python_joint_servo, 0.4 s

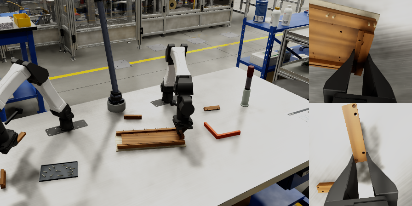R joints -61 26 92 78 99 -19, 158 -557 61, -28 17 -95, 64 77 -5, 21. L joints 25 30 84 59 90 3, 410 138 38, 11 -4 -99, 38 93 0, 21. Camera 1417 -640 873, -75 47 -48, 52 85 2
right.servo_j([-1.056, 0.456, 1.608, 1.368, 1.732, -0.328])
right.gripper.move(0.021)
left.servo_j([0.433, 0.530, 1.468, 1.029, 1.579, 0.045])
left.gripper.move(0.021)

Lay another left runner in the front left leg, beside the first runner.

right.gripper.move(0.011)
left.servo_j([0.433, 0.608, 1.366, 1.123, 1.577, 0.045])
left.gripper.move(0.011)
